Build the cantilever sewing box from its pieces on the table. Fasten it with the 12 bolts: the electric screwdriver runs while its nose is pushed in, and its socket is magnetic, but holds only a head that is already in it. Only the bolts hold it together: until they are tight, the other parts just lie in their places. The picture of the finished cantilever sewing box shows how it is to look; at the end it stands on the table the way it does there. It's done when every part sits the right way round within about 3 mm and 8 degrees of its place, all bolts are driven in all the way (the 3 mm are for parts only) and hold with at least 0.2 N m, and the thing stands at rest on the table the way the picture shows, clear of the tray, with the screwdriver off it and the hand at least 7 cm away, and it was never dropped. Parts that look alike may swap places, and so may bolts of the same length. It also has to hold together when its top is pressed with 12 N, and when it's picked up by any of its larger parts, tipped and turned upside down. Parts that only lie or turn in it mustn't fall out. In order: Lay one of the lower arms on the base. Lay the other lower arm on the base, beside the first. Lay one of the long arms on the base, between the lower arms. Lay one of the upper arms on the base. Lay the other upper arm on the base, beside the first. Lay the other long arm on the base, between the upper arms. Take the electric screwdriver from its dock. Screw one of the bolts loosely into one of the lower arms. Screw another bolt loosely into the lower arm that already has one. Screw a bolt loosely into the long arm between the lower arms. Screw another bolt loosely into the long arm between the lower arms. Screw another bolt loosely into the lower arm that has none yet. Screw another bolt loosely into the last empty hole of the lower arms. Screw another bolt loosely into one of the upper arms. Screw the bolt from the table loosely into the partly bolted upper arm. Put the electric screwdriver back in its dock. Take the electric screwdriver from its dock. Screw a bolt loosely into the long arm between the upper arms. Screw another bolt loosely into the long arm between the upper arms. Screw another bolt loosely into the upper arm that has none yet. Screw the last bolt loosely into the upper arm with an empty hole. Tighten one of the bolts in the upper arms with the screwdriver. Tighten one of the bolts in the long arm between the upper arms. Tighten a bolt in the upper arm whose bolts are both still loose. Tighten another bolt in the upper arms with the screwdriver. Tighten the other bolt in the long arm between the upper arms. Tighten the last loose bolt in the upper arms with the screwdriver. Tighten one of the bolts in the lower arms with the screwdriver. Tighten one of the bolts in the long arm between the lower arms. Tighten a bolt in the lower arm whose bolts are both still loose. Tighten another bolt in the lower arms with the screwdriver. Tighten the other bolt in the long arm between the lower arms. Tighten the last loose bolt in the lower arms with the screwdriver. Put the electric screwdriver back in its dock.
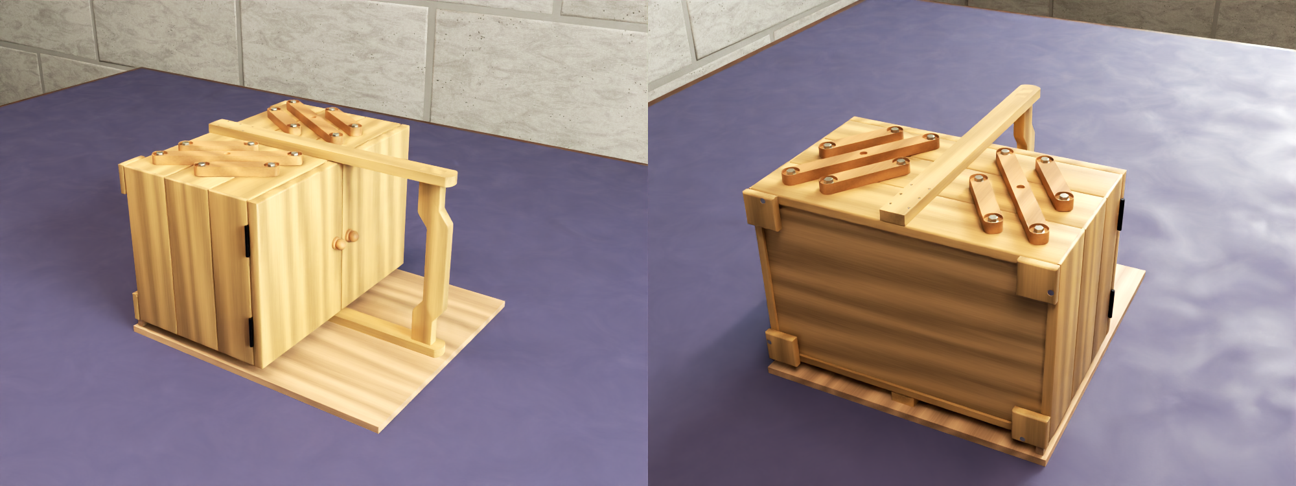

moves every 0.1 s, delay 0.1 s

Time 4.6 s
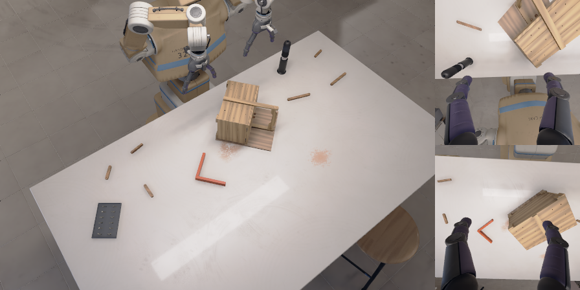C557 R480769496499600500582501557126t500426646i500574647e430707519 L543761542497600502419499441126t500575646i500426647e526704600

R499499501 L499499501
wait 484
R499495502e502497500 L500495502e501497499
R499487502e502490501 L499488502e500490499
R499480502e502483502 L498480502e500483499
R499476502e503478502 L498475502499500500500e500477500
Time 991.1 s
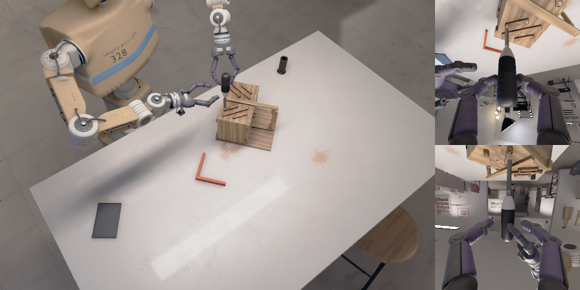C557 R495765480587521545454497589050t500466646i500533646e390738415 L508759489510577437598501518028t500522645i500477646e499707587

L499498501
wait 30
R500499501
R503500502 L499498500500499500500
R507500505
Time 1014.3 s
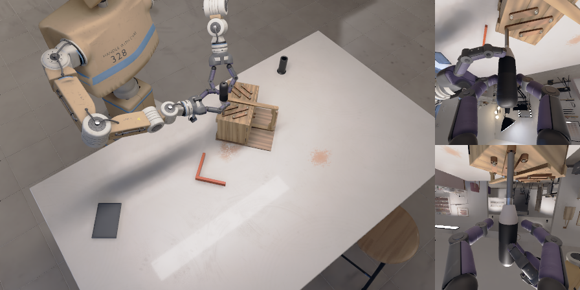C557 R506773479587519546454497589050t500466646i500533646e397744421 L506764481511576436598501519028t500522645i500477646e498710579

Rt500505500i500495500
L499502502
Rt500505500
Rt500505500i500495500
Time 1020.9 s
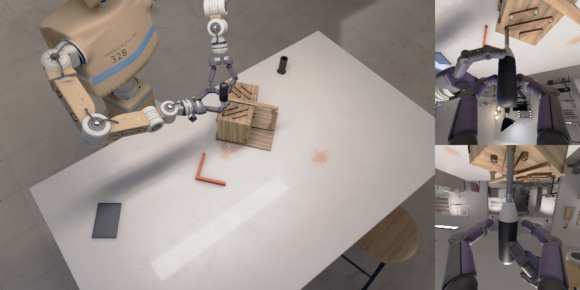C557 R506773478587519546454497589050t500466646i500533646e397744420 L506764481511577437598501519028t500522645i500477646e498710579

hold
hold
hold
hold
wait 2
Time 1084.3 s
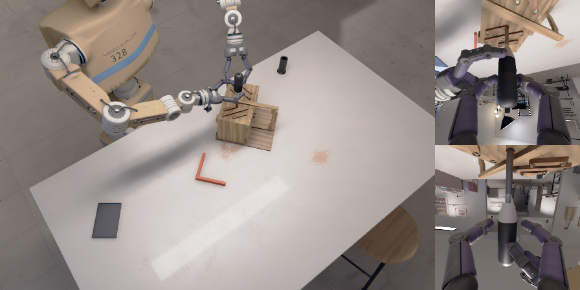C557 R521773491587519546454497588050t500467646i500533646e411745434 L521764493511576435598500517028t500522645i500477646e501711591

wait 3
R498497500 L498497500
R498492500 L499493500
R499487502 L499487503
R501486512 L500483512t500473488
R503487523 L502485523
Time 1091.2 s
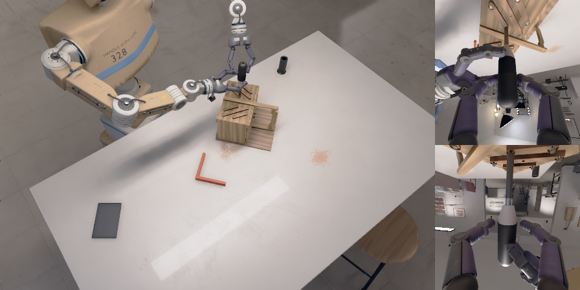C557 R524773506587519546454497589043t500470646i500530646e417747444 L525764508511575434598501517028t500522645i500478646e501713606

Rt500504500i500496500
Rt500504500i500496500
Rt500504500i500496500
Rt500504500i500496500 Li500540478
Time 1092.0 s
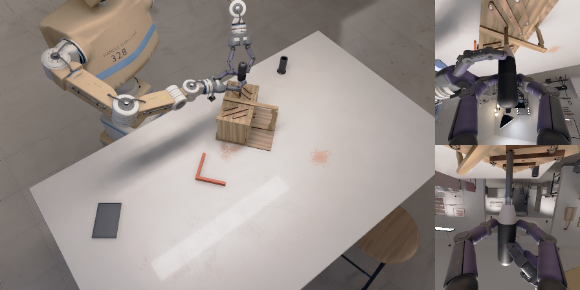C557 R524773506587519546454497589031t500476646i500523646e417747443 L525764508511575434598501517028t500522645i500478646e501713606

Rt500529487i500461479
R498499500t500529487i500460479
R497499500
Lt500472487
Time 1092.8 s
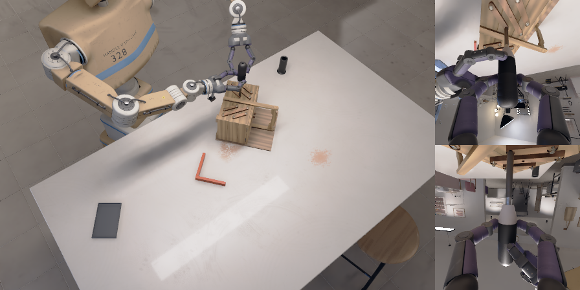C557 R524774506587519546454497588028t500477645i500522646e417747444 L525764508511575435598501517028t500522645i500478646e501713606

R498499500
hold
hold
hold
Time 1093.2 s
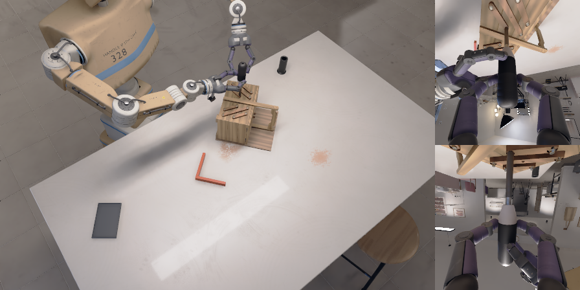C557 R524774506587519546454497588028t500477645i500522646e417748444 L525764508511575435598501517028t500522645i500478646e501713606

L498502501
hold
R498499500 L499502500
L499502500
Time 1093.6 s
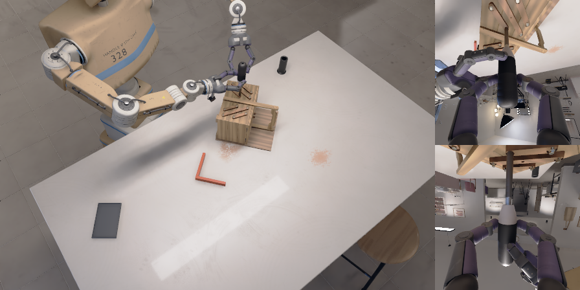C557 R524774506587519546454497588028t500477645i500522646e417748444 L525764508511575434598501517028t500522645i500478646e501714606

hold
hold
hold
hold
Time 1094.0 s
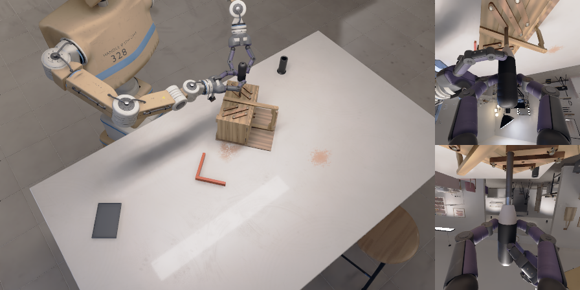C557 R524774506587519546454497588028t500477645i500522646e417748444 L525764508511575435599501517028t500522645i500478646e501714606

R498499500
L499502500
hold
R498499500 Lt500473488
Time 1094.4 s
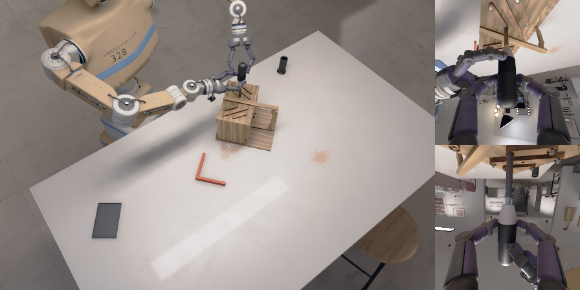C557 R524774506586519546453497588028t500477646i500522646e417748444 L525764508511575435598501517028t500522645i500477646e501714606

Ri500462480 L498502500
hold
hold
L498502500
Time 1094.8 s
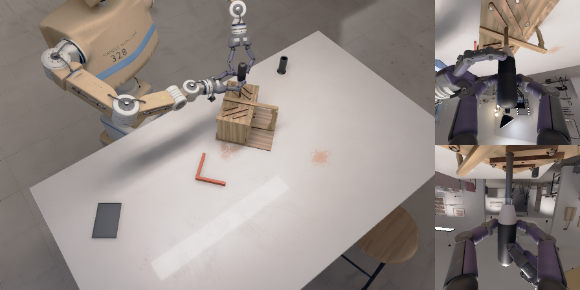C557 R524774506587519546453497588028t500477646i500522646e417748444 L525764508511575435598501517028t500522645i500477646e501714606

hold
hold
R498499500
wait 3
L498502500
hold
hold
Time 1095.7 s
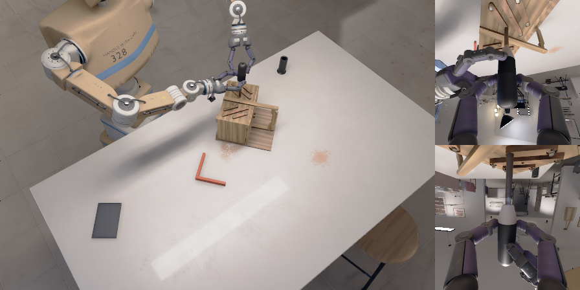C557 R524774506587519546454497589028t500477646i500522646e417748444 L525765508511575435598501517028t500522645i500477646e501714606

hold
hold
hold
hold
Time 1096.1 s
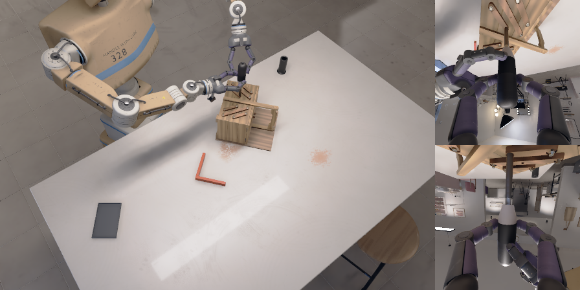C557 R524774506587519546454497589028t500477646i500522646e417748444 L525765508511575435598501517028t500522645i500477646e501714606

hold
Rt500524490i500468485
R498497500t500509497i500487496 L498501500
R498496499t500499500i500501500 L498499500
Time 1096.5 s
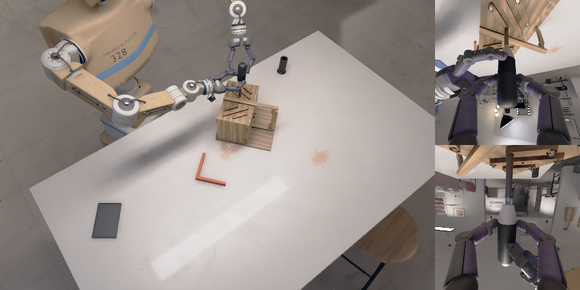C557 R524774506587519546454497589028t500477646i500522646e417748444 L525765508511575435598501517028t500522645i500477646e501714606

R498495499t500497500i500503500 L498498500
R498494500t500496500i500504500 L498498500
Rt500491500i500509500
Rt500491500 L497499500i500541478
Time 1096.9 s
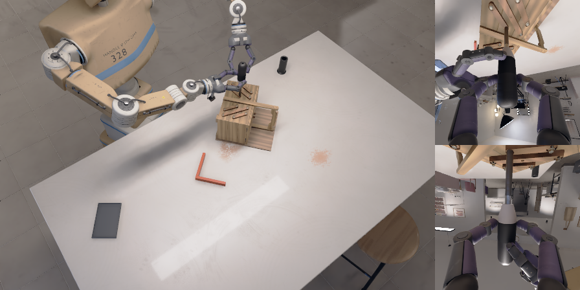C557 R524773506587519546453497588036t500472646i500526646e417747443 L525764508511575435598501517028t500522645i500477646e501713606

Rt500495500
hold
hold
hold
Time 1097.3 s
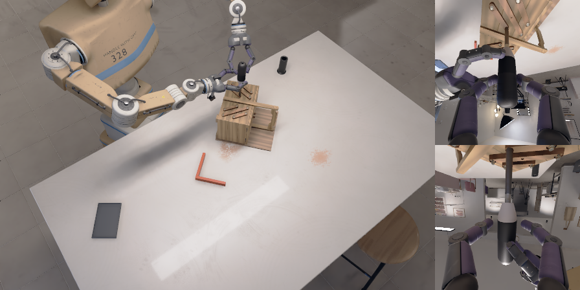C557 R524773506587519546454497588050t500466646i500533646e417747443 L525764508511575435598501518028t500522645i500477646e501713606

hold
hold
hold
hold
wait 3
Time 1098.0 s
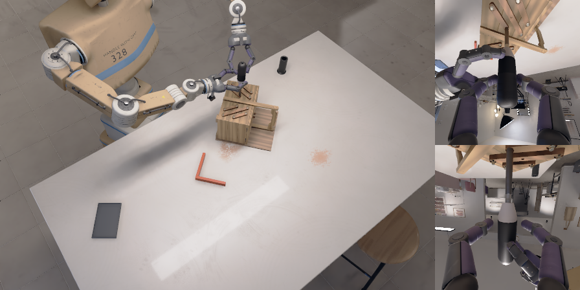C557 R524773506587519546454497589050t500466646i500533646e417747443 L525764508511575435598501517028t500522645i500477646e501713606

hold
hold
hold
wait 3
R499496499 L499497499
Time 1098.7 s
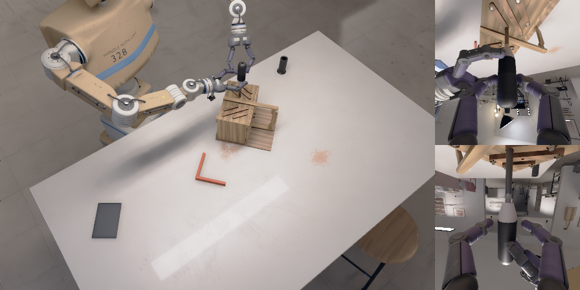C557 R524773506587519546454497589050t500466646i500533646e417747443 L525764508511575435598501517028t500522645i500477646e501713606

R498492499e503493500 L499493499
R501489499 L501488499e498492496
R507485499 L506482498
R514485497 L513483498
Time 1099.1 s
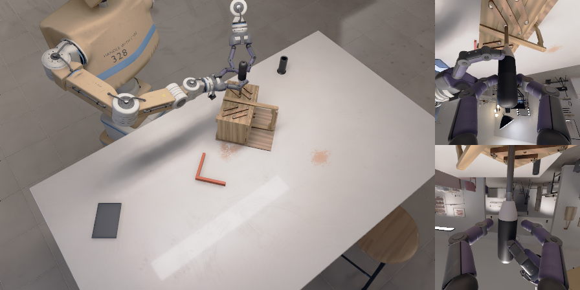C557 R525770506587519546454497588050t500466646i500533646e418745443 L526761508511575435598501517028t500522645i500477646e501712605

R521491494 L520489496
R522497494 L521496495
R514501495 L515500496499499499500
R505503497 L506502498
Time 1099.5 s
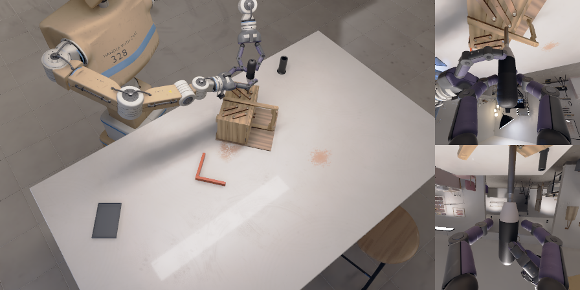C557 R535767504586519547453497588050t500466646i500533646e422743449 L535759506510575435598502517028t500522645i500477646e500709600

R499502499 L500501499
R497502500 L498501500
R498502499 L498501500
R498501499 L498501501
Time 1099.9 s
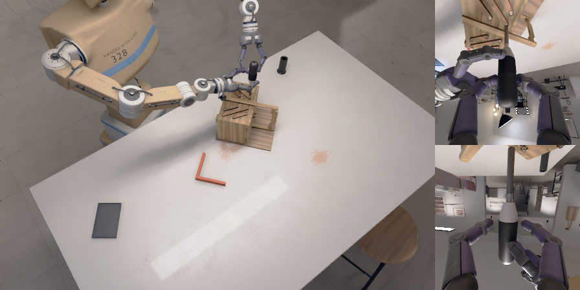C557 R535769503587519546453497588050t500466646i500533646e422744451 L536760506511575434598501518028t500522645i500477646e501710599

R498500500 L498500501
R498500500 L498499500
hold
hold
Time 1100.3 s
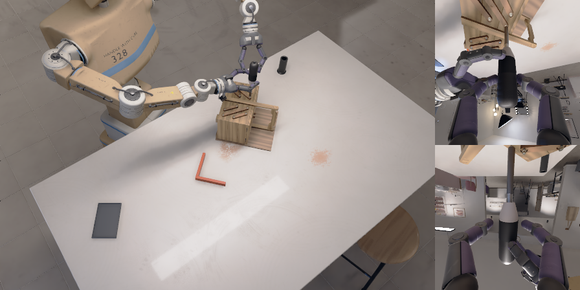C557 R536770503587519546453497588050t500466646i500533646e422744451 L536761506511575434598501518028t500522645i500477646e501711599

hold
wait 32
R497499500 L498498500
R497500500 L498499500
R497501500 L498500499
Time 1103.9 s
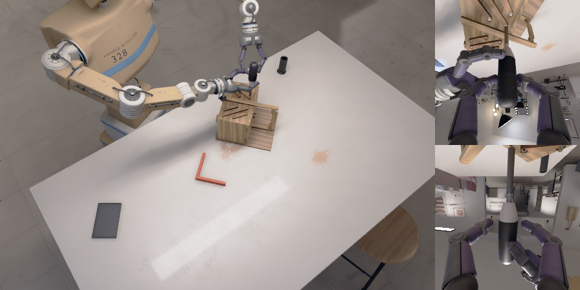C557 R535770503587519546454497589050t500466646i500533646e422745451 L536761506511575434598501518028t500522645i500477646e501711599

R497501500 L498501499
R498500500
R498500500 L498500500
R498500500 L498500500
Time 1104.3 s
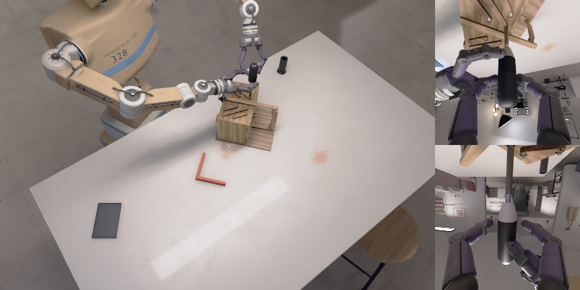C557 R535771503587519546454497588050t500466646i500533646e422745451 L537762505511575434598501518028t500522645i500477646e501711599

R498501499 L498500501
L498500500
R497500500 L498501500
R498501500 L498502500
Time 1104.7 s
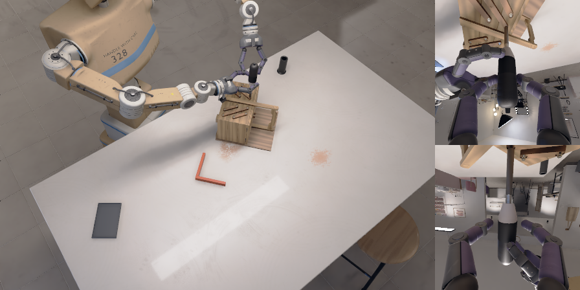C557 R535772503587519546454497589050t500466646i500533646e422746452 L537763505511574434598501518028t500522645i500477646e501712599

R498502500 L499504500i500541479
R498501500
R498500499 L498503501
hold
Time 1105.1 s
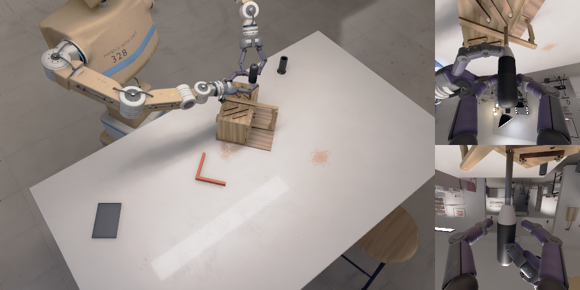C557 R535773503587519546454497588050t500466646i500533646e422746452 L537763505511574434598501518028t500522645i500477646e501712599

hold
Rt500505500i500496500
R498499500
Rt500505500
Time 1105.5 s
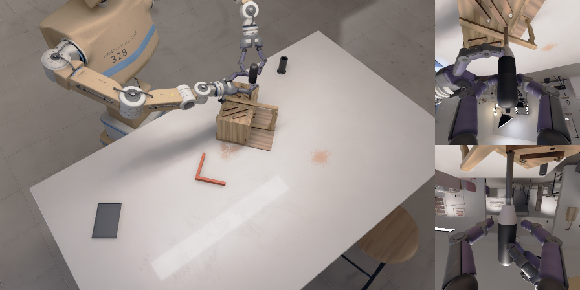C557 R535774503587519546454497588045t500469646i500531646e422747452 L537764505511574434598501518028t500522645i500477646e501713599

Rt500505500i500496500
Rt500505500i500496500
Rt500505500
Rt500505500i500496500
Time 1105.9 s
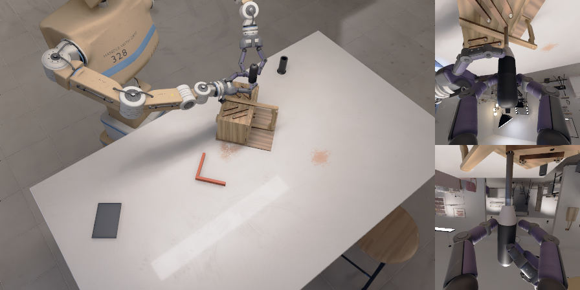C557 R535774503587519546454497589035t500474646i500526646e422747452 L537764505511574434598501518028t500522645i500477646e501713599

Rt500499500i500496501 L498502500
Rt500499500
Rt500503499i500499500
Rt500516495i500484494
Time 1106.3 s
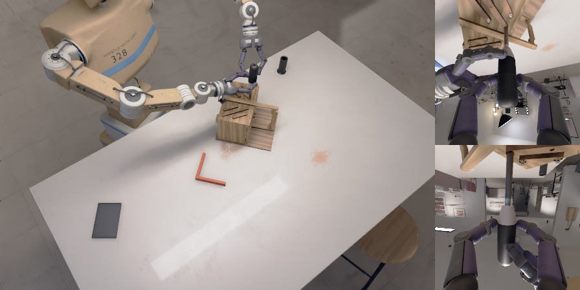C557 R535774503587519546454497588033t500474646i500524647e422747452 L537764505511574434598501518028t500522645i500477646e501713599

Rt500526490i500469486
Rt500530486i500461479 L498502500t500473487
hold
Rt500529486i500461479
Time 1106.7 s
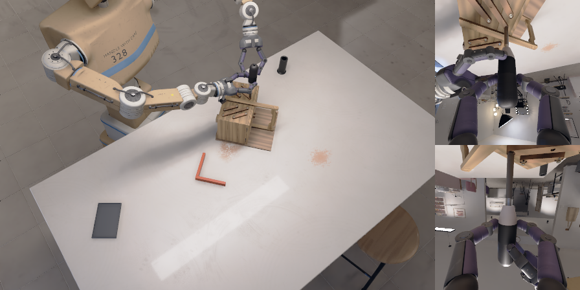C557 R535774503587519546454497589028t500478645i500523646e422747452 L537764505511574434598501518028t500522645i500477646e501713599

Rt500529487
Li500541479
L499503500
hold
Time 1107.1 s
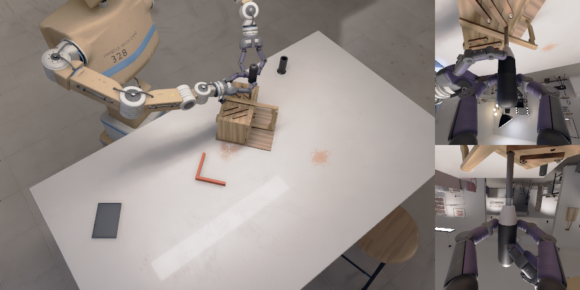C557 R535774503587519546454497588028t500478645i500523646e422747452 L537764505511574434598501518028t500522645i500477646e501713599

Lt500473488
L498502500
hold
R498498501 L498502501
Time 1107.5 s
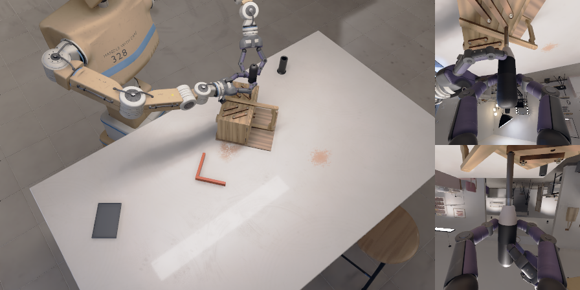C557 R535774503587520546454497588028t500478645i500523646e422747453 L536764505511574434598501518028t500522645i500477646e501713599

hold
hold
L498502499
hold
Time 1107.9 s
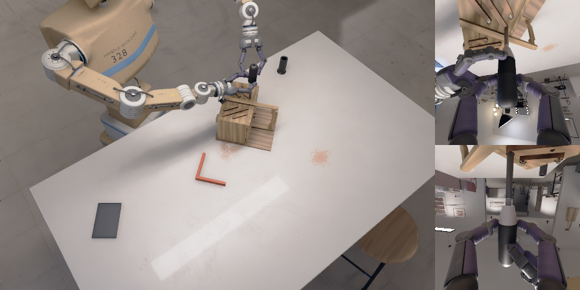C557 R535774503587519546453497588028t500478645i500523646e422747453 L536764505511574434598501518028t500522645i500477646e501713600

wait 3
L498502500
hold
R497499501
R498499501
L498503500
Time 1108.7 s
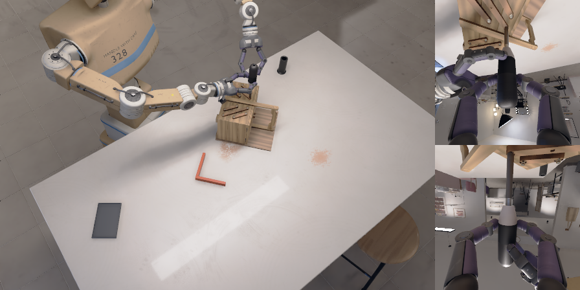C557 R535774503587519546454497589028t500478645i500523646e422747453 L536764505511574434598501518028t500522645i500477646e501713600

hold
hold
hold
R497498500
